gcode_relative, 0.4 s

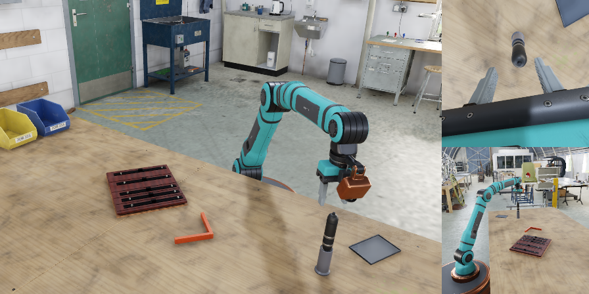R 682 590 257, 0 -1 -100, -70 72 -1, 60. Base. Camera 1670 808 858, -77 -47 -43, -54 84 5

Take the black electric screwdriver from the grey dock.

G91 G1 X1.3 Y6.5 Z-7.2 A0.2 B-0.1 C2.3 S60.2
